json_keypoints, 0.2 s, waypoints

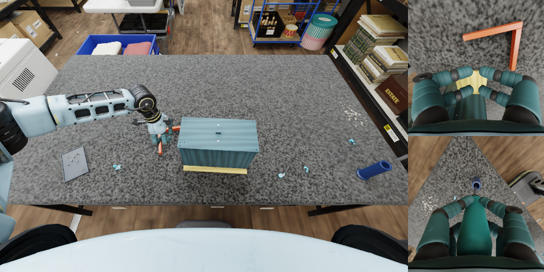R 352 -673 1053, -1 0 -100, -71 70 1, 7, tips 22 -11 128, 19 12 129, -19 6 127, -19 -8 128. L 470 151 862, -1 -15 -99, 100 -5 -1, 8, tips 19 12 109, 19 -12 109, -19 -12 109, -19 12 109. Base. Head 0 58. Camera 122 -3 1435, 53 0 -85, 0 -100 0
{"right": {"points": [352.6, -673.0, 1172.8, 361.3, -682.1, 1052.6, 342.1, -663.1, 1052.9], "thumb": [21.6, -10.8, 128.5], "index": [18.6, 12.4, 128.9], "middle": [-18.6, 6.0, 127.5], "ring": [-18.6, -7.5, 127.8]}, "left": {"points": [471.6, 169.0, 980.4, 483.9, 150.5, 861.7, 456.1, 151.9, 861.8], "thumb": [18.5, 11.9, 109.0], "index": [18.6, -12.2, 109.1], "middle": [-18.6, -11.7, 109.4], "ring": [-18.6, 12.0, 109.4]}, "base": [0.0, 0.0, 0.000], "head": [0.001, 1.013]}

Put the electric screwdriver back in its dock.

{"right": {"points": [350.1, -671.4, 1139.1, 356.3, -678.1, 1019.0, 342.1, -664.0, 1019.1], "thumb": [18.9, 10.2, 116.2], "index": [18.6, -20.2, 107.2], "middle": [-18.6, -21.3, 107.3], "ring": [-18.6, 20.1, 108.2]}, "left": {"points": [471.2, 169.0, 980.3, 483.3, 150.4, 861.6, 455.9, 151.8, 861.7], "thumb": [18.5, 11.8, 109.3], "index": [18.6, -12.5, 109.1], "middle": [-18.6, -11.8, 109.4], "ring": [-18.6, 12.1, 109.3]}, "base": [0.2, -0.4, 0.000]}
